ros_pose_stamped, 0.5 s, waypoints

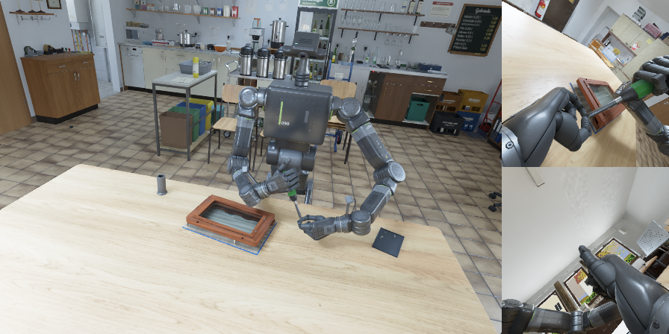R 350 58 268, -62 71 34, 75 41 52, 0, tips 65 95 79, 22 40 70, 5 35 66, -11 33 65, -27 35 69. L 414 95 83, -52 -81 -26, -85 51 12, 0, tips 18 -41 106, 19 -53 108, 6 -45 63, -10 -43 56, -22 -42 51. Base. Camera 1392 79 779, -87 -17 -45, -23 97 7
right_pose: {position: {x: 0.3501, y: 0.0581, z: 0.2684}, orientation: {x: -0.078, y: -0.568, z: -0.538, w: 0.618}}
right_gripper: {position: 0.0000}
right_thumb: {thumb_x: 0.0654, thumb_y: 0.0952, thumb_z: 0.0795}
right_index: {index_x: 0.0221, index_y: 0.0402, index_z: 0.0697}
right_middle: {middle_x: 0.0050, middle_y: 0.0355, middle_z: 0.0656}
right_ring: {ring_x: -0.0111, ring_y: 0.0333, ring_z: 0.0650}
right_little: {little_x: -0.0271, little_y: 0.0349, little_z: 0.0687}
left_pose: {position: {x: 0.4137, y: 0.0950, z: 0.0826}, orientation: {x: 0.421, y: -0.672, z: 0.258, w: 0.552}}
left_gripper: {position: 0.0000}
left_thumb: {thumb_x: 0.0175, thumb_y: -0.0412, thumb_z: 0.1057}
left_index: {index_x: 0.0189, index_y: -0.0534, index_z: 0.1075}
left_middle: {middle_x: 0.0065, middle_y: -0.0448, middle_z: 0.0626}
left_ring: {ring_x: -0.0100, ring_y: -0.0431, ring_z: 0.0559}
left_little: {little_x: -0.0216, little_y: -0.0416, little_z: 0.0506}
base: {forward: 0.0000, left: 0.0000, turn_left: 0.000}

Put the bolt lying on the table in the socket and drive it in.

right_pose: {position: {x: 0.3500, y: 0.0584, z: 0.2684}, orientation: {x: -0.077, y: -0.570, z: -0.538, w: 0.617}}
right_thumb: {thumb_x: 0.0641, thumb_y: 0.0960, thumb_z: 0.0796}
right_index: {index_x: 0.0223, index_y: 0.0408, index_z: 0.0661}
right_middle: {middle_x: 0.0055, middle_y: 0.0383, middle_z: 0.0608}
right_ring: {ring_x: -0.0114, ring_y: 0.0356, ring_z: 0.0602}
right_little: {little_x: -0.0279, little_y: 0.0360, little_z: 0.0666}
left_pose: {position: {x: 0.4148, y: 0.0954, z: 0.0842}, orientation: {x: 0.398, y: -0.679, z: 0.218, w: 0.577}}
left_gripper: {position: 0.0003}
left_thumb: {thumb_x: 0.0179, thumb_y: -0.0450, thumb_z: 0.1044}
left_index: {index_x: 0.0201, index_y: -0.0474, index_z: 0.1032}
left_middle: {middle_x: 0.0065, middle_y: -0.0446, middle_z: 0.0633}
left_ring: {ring_x: -0.0102, ring_y: -0.0434, ring_z: 0.0557}
left_little: {little_x: -0.0209, little_y: -0.0408, little_z: 0.0512}
base: {forward: 0.0000, left: -0.0002, turn_left: 0.000}
